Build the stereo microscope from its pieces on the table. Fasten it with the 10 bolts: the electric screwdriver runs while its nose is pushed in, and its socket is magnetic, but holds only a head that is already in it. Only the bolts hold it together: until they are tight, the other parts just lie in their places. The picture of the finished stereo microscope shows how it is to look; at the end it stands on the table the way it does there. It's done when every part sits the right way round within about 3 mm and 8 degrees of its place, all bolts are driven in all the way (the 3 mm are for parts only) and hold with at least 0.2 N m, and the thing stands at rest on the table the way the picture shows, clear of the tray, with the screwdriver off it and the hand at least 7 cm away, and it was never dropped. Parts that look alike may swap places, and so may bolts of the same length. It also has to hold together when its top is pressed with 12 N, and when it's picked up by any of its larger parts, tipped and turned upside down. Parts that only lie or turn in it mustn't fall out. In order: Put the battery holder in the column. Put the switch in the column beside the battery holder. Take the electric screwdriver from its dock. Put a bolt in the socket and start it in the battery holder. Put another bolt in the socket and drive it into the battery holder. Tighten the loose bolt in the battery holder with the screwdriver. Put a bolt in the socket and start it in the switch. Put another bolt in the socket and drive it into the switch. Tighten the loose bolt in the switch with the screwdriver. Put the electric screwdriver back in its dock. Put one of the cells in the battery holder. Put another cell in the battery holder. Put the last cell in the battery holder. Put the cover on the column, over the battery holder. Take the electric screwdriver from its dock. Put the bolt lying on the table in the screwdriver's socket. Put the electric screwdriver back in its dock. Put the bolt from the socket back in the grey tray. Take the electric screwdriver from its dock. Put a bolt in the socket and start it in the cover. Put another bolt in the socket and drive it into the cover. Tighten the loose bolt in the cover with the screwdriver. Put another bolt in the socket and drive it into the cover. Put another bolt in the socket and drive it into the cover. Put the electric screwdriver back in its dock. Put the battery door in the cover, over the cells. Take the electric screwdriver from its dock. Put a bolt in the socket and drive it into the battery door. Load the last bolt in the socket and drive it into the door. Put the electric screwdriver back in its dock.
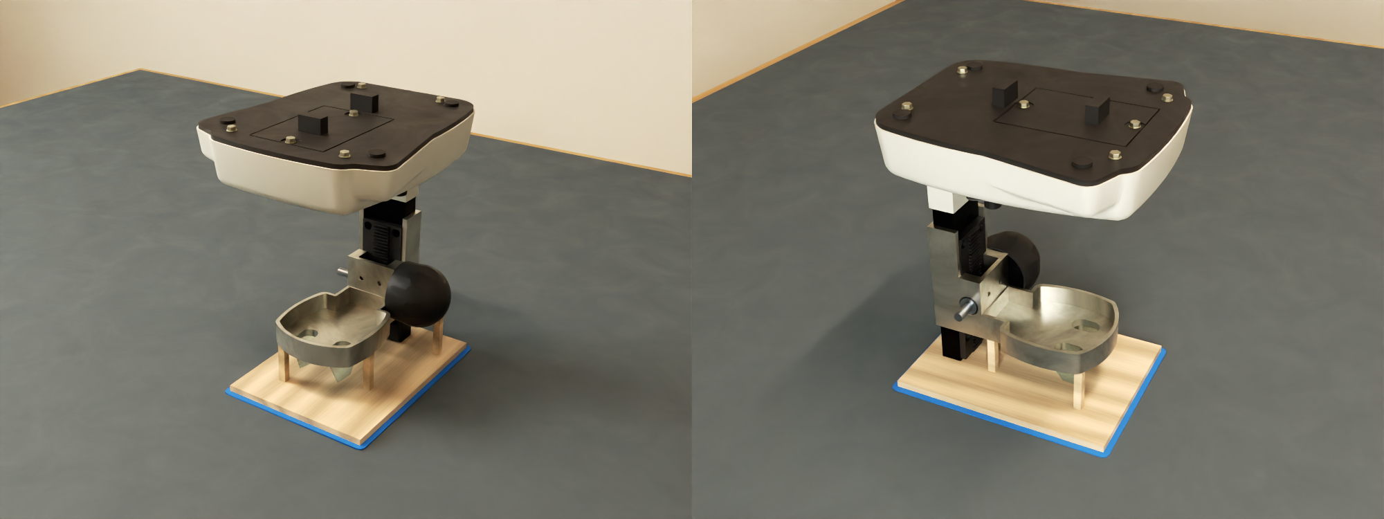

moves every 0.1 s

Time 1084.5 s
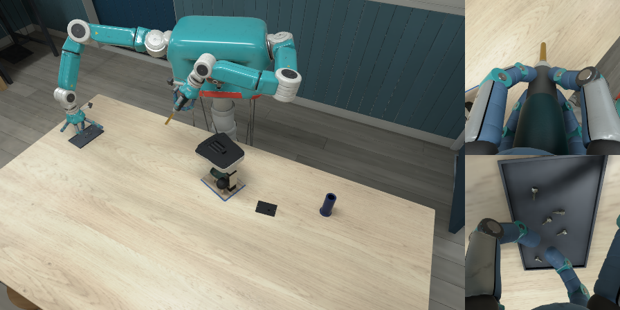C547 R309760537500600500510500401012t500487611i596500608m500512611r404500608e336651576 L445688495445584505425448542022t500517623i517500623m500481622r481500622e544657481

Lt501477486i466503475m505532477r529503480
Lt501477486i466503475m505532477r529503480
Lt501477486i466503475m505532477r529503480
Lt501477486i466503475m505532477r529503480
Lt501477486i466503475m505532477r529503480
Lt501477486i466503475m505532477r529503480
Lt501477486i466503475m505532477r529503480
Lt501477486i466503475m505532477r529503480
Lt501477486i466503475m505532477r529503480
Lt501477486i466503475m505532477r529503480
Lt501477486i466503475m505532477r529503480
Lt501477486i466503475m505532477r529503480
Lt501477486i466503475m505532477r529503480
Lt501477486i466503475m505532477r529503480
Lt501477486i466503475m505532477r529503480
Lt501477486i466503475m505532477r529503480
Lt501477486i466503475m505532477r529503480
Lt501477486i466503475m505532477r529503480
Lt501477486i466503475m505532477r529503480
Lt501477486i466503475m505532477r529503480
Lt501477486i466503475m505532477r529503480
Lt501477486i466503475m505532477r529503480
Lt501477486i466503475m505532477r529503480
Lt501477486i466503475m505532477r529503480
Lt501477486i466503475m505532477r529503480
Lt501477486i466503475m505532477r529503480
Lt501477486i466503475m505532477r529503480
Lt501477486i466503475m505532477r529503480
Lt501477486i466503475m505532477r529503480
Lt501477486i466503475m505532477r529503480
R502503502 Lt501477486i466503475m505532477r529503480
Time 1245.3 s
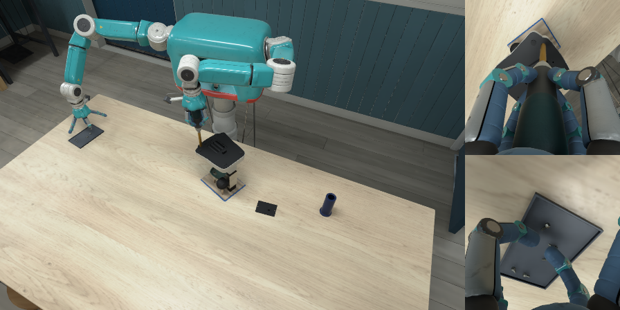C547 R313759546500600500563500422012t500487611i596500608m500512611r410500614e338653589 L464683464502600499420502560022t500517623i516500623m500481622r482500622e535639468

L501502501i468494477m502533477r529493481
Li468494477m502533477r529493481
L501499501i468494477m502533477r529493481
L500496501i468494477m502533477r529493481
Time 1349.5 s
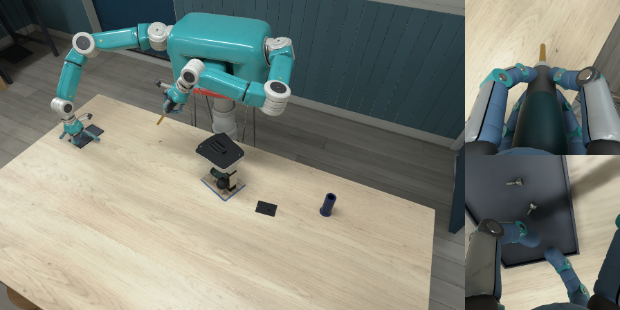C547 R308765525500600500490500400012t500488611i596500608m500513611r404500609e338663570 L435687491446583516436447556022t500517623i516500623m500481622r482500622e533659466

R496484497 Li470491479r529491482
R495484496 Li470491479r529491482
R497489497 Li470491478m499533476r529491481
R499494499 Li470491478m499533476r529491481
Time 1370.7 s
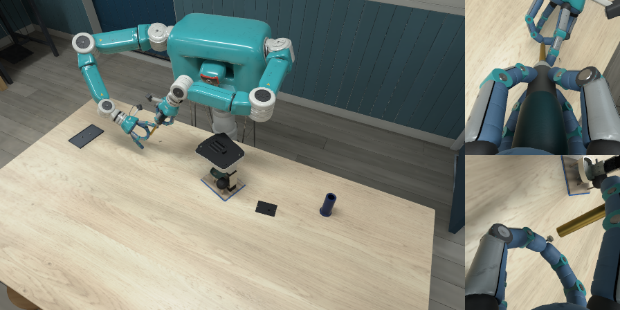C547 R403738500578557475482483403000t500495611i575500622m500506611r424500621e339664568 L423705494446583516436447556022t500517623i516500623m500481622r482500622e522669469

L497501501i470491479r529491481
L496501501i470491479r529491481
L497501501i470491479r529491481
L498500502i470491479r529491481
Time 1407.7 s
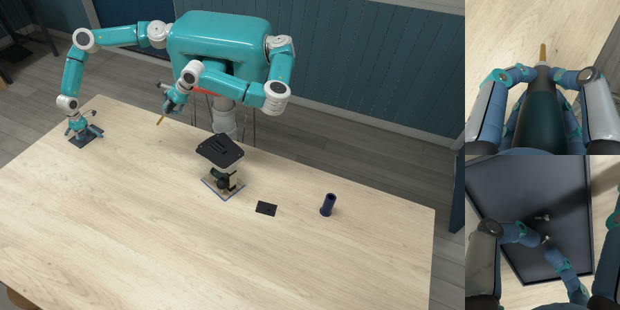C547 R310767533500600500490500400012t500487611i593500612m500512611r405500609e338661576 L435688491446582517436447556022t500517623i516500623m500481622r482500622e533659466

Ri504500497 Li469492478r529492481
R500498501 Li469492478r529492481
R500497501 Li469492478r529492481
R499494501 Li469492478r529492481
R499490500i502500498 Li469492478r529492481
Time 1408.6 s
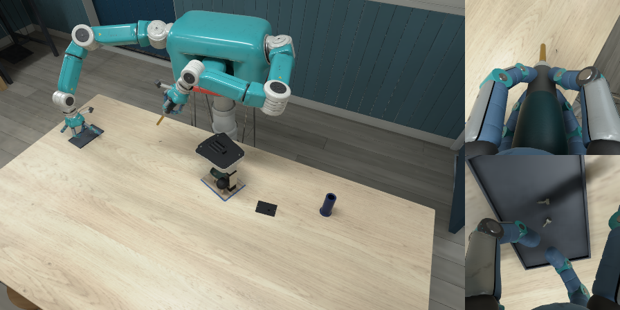C547 R308761532500600500491500400012t500487611i595500610m500513611r404500608e338658577 L435688491446582517436447556022t500517623i516500623m500481622r482500622e533659466

R497491498 Li469492478r529492481
Li469492478r529492481
Li469492478r529492481
Li469492478r529492481
Li469492478r529492481
Li469492478r529492480
Li469492478r529492480
Li469492478r529492481
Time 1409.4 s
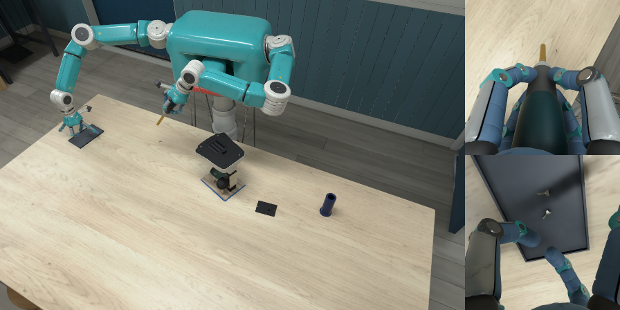C547 R307759531500600500490500400012t500487611i595500610m500513611r404500608e338658577 L435688491446582517436447556022t500517623i516500623m500481622r482500622e533659466

Li469492478r529492481
Li469492478r529492481
Li469492478r529492481
Li469492478r529492481
Li469492478r529492481
Li469492478r529492480
Li469492478r529492480
Li469492478r529492481
Li469492478r529492481
Li469492478r529492481
Li469492478r529492480
Li469492478r529492480
Li469492478r529492480
Li469492478r529492481
R502499502500496500500 Li469492478r529492481
R504499504500490500500 Li469492478r529492481
R504499505500487500500 Li469492478r529492480
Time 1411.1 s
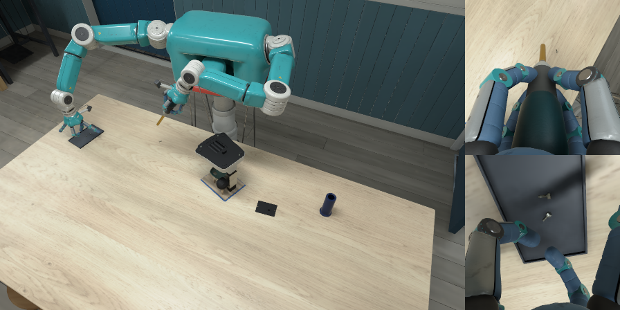C547 R308759532500600500498500400012t500487611i595500610m500513611r404500608e338658578 L435688491446582517436447556022t500517623i516500623m500481622r482500622e533659466

R504499505500487500500 Li469492478r529492480
R503499503500491500500 Li469492478r529492480
R501498501500496500500 Li469492478r529492481
Li469492478r529492481
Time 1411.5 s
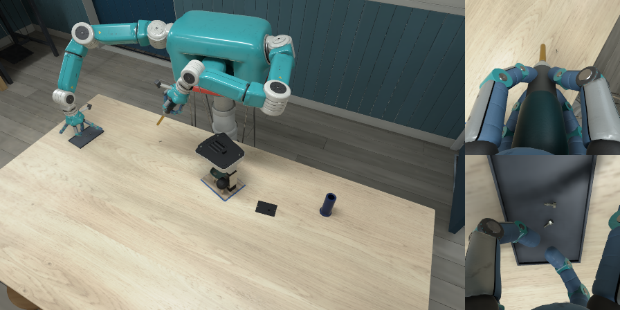C547 R309759533500600500511500401012t500487611i595500610m500513611r404500608e337657579 L435688491446582517436447556022t500517623i516500623m500481622r482500622e533659466

Li469492478m500533476r529492480
Li469492478r529492480
Li469492478r529492481
Li469492478m500533477r529492481
Li469492478r529492481
Li469492478r529492481
Li469492478r529492481
Li469492478r529492481
Li469492478r529492481
Li469492478r529492481
Li469492478r529492481
Li469492478r529492481
R501501501 Li469492478r529492481
R502506500 Li469492478r529492481
R503511500499501500500 Li469492478r529492481
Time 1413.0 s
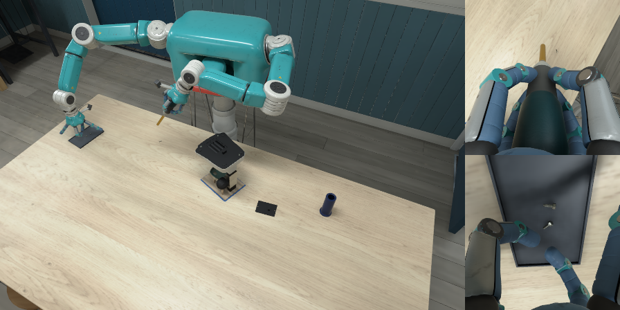C547 R310761533500600500511500401012t500487611i595500610m500513611r404500608e337658578 L435688491446582517436447556022t500517623i516500623m500481622r482500622e533659466

R504513501 Li469492478r529492481
R504512502500501500500 Li469492478r529492481
R502509501 Li469492478r529492481
R501506501 Li469492478r529492481
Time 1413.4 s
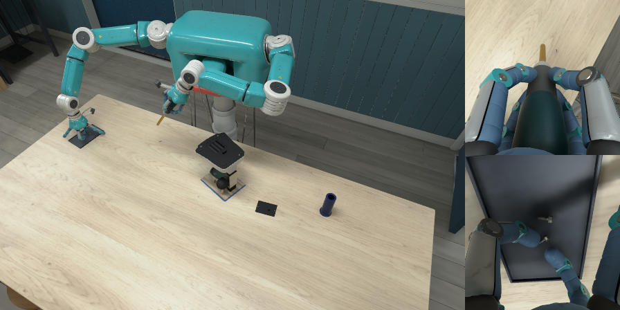C547 R311767533500600500510500400012t500487611i595500610m500513611r404500608e338662577 L435688491446582517436447556022t500517623i516500623m500481622r482500622e533659466

R500504501e500501495 Li469492478r529492481
R500502501 Li469492478r529492481e501500500
R500501501e500501499 Li469492478r529492481
Li469492478r529492481e501497500
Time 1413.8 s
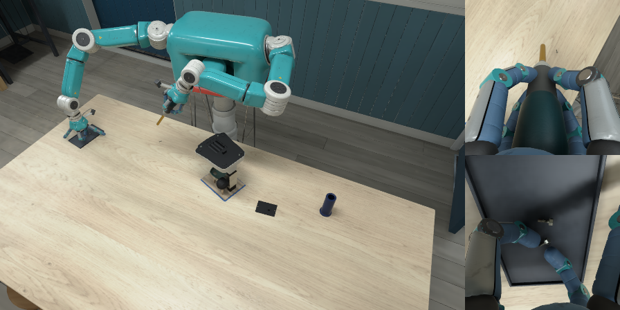C547 R310768533500600500509500400011t500488610i595500610m500512610r404500608e338662575 L435688491445582516437447556022t500517623i516500623m500481622r482500622e533660466

Li469492478r529492481
Rt500500501i501500499m500499500 Li469492478r529492481
Rt500502499i499500501m500495498r503500502 Li469492478r529492481
Ri496500503r506500505 Li469492478r529492481
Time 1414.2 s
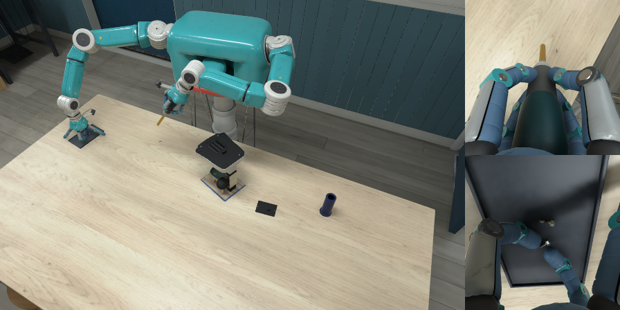C547 R311768533500600500509500400010t500488610i594500610m500512610r404500609e338662575 L435688491446582517436447556022t500517623i516500623m500481622r482500622e533660466

Ri495500504 Li469492478r529492481
Rt500500501m500499500r505500504 Li469492478r529492481
Ri496500503m500502501r505500504 Li469492478r529492481
Rt500496503i502500498m500505503r497500497 Li469492478r529492481
Rt500496504i503500497r496500497 Li469492478r529492481
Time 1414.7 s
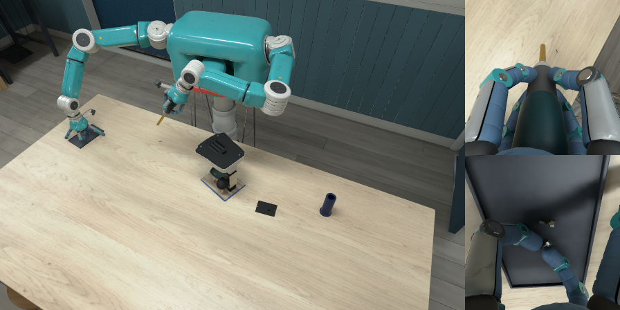C547 R311768533500600500509500400006t500490609i592500612m500509609r408500612e338662575 L435688491446582517436447556022t500517623i516500623m500481622r482500622e533660466

Rt500495504i504500496m500505503r496500496 Li469492478r529492481
Rt500495504i504500496m500505503r496500497 Li469492478r529492481
Rt500495504i503500498r498500499 Li469492478r529492481
Rt500495504m500505503 Li469492478r529492481
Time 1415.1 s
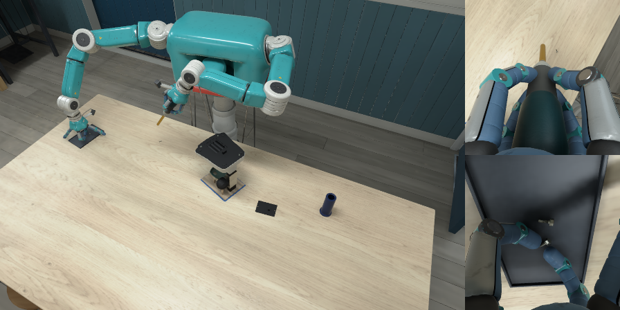C547 R311768533500600500509500400009t500489610i596500608m500511610r403500608e338662575 L435688491446582517436447556022t500517623i516500623m500481622r482500622e533660466

Rt500495504 Li469492478r529492481
Ri499500501m500504503 Li469492478r529492481
R500500501t500495504m500504503r499500499 Li469492478r529492481
R500498502m500504504 Li469492478r529492481
R499497502t500495504 Li469492478r529492481
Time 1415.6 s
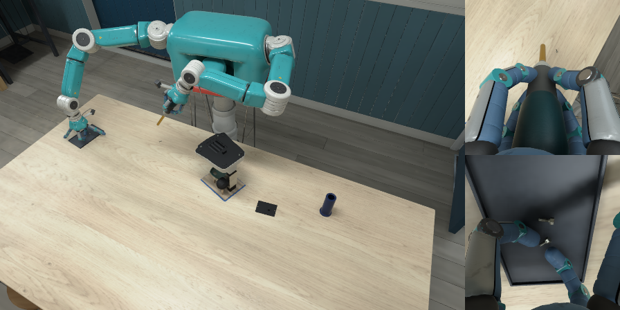C547 R310767533500600500509500400014t500486612i596500608m500514612r405500610e338661575 L435688491446582517436447556022t500517623i516500623m500481622r482500622e533660466

R498498501 Lt500479487i469492478r529492481
R498500500 Li469492478r529492481
R500502500m500501501 Li469492478r529492481
R500503500t500499502 Li469492478r529492481
Rm500501501 Li469492478r529492481
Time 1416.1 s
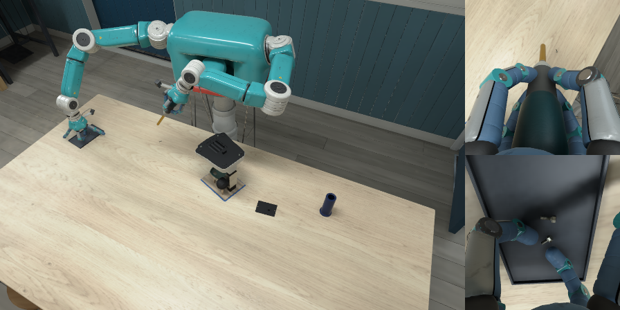C547 R310767533500600500509500400015t500486612i596500608m500514612r405500610e338661575 L435688491446582517436447556022t500517623i516500623m500481622r482500622e533659466

Rt500500502m500501501 Li469492478r529492481
Rt500500501 Li469492478r529492481
Rm500500501 Li469492478r529492481
Rt500500501m500500501 Li469492478r529492481
R501501501m500500501 Li469492478r529492481
Rt500505500m500495500r499500499 Li469492478r529492481
Rm500494500 Li469492478r529492481
Rt500505500 Li469492478r529492481
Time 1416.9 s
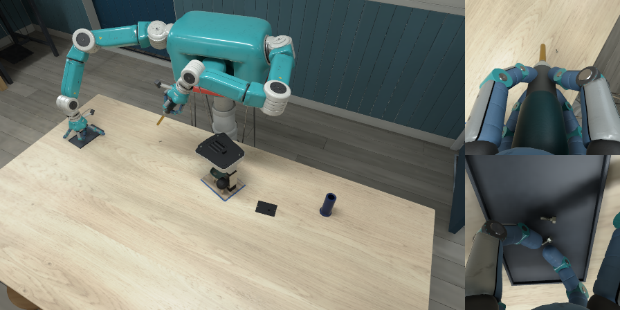C547 R310768533500600500509500400005t500491611i596500608m500509611r405500610e338662575 L435688491446582517436447556022t500517623i516500623m500481622r482500622e533660466

R500500501t500505500m500495500 Li469492478r529492481
Rt500504500m500495500 Li469492478r529492481
Rt500504500 Li469492478r529492481
Rt500501499m500498498r499500499 Li469492478r529492481
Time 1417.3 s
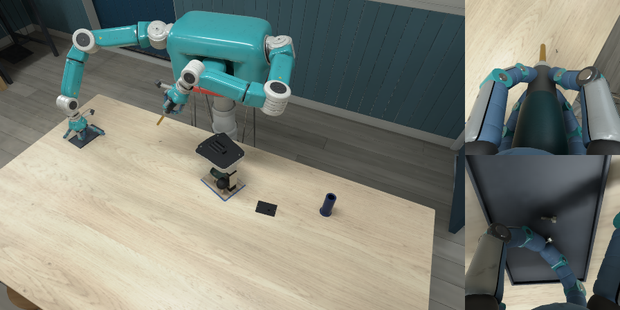C547 R310767533500600500509500400000t500494611i596500608m500506611r405500610e338662575 L435688491446582517436447556022t500517623i516500623m500481622r482500622e533660466

Rt500502498i497500503m500497497r501500501 Li469492478r529492481
Ri495500504r503500503 Li469492478r529492481
Ri494500505r504500503 Li469492478r529492481
Rr504500503 Li469492478r529492481
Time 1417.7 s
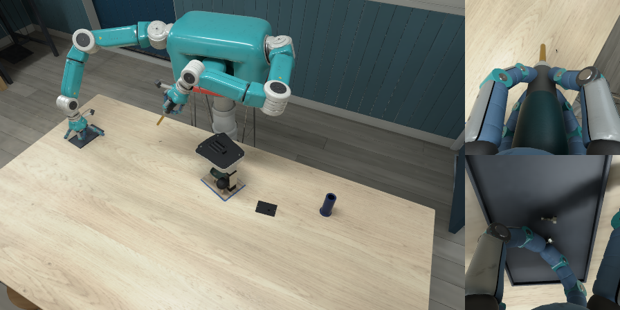C547 R310768533500600500509500400000t500494610i592500612m500506610r408500612e338662575 L435688491446582517436447556022t500517623i516500623m500481622r482500622e533660466

Rt500501499i495500504r503500502 Li469492478r529492481
Rr504500503 Li469492478r529492481
Rt500503498i497500502m500493496r504500503 Li469492478r529492481
Rt500505497i498500501m500492494r505500503 Li469492478r529492481
R501497501t500505496m500491493r504500503 Li469492479r529492481
R500495501t500506496i496500503m500490493r504500503 Li469492479r529492481
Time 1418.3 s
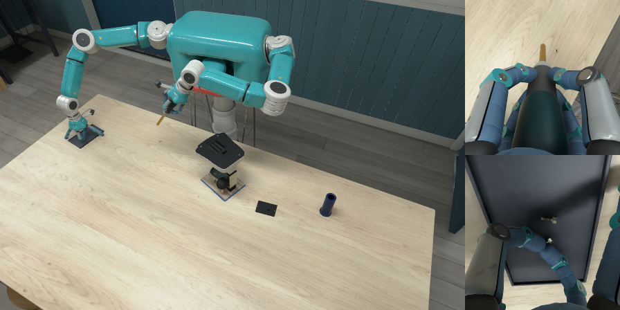C547 R310768533500600500509500400000t500494610i589500614m500506610r411500615e338661575 L435688491446582517436447556022t500517623i516500623m500481622r482500622e533660466

R501489500t500507495i494500504m500489492r505500503 Li469492478r529492481
R504481499m500488491r503500502 Li469492478r529492481
R513475497499501497500t500508494m500487490r502500501 Li469492478r529492481
R527472493497502493500t500509493i496500502m500486489r504500502 Li469492478r529492481
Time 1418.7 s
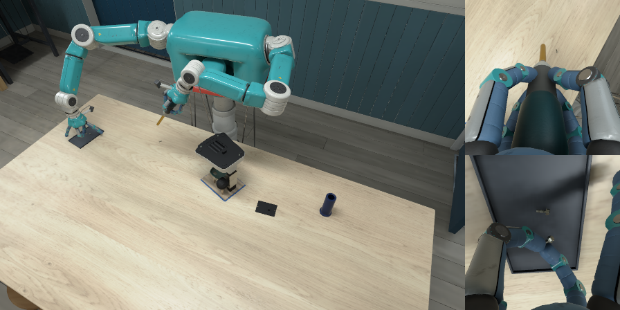C547 R312761532502600499509499400000t500494611i584500618m500505611r415500617e338657577 L435688491446582517436447556022t500517623i516500623m500481622r482500622e533660466

R538474489497502489500i496500502m500486488 Li469492478r529492481
R544479485496502487500i495500502r504500502 Li469492478r529492481
R547483483496503486500i495500502r505500502 Li469492478r529492481
R549486481496503485500i495500502r505500502 Li469492478r529492481
